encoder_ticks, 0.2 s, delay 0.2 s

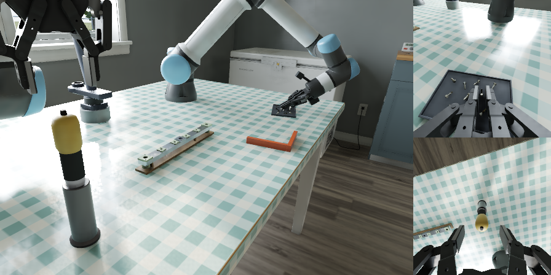R joints -14 -8 108 100 90 1, 508 -393 276, -1 0 -100, -26 -97 0, 63. L joints -31 42 85 71 92 -2, 518 552 26, -72 -40 -57, -48 88 0, 12. Camera 843 -585 342, -49 78 -39, 84 54 3
1890,1960,3273,3181,3073,2063,63,1692,2525,3010,2860,3095,2030,12

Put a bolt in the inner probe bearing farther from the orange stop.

1890,1960,3272,3180,3073,2063,63,1692,2523,3013,2860,3095,2030,0
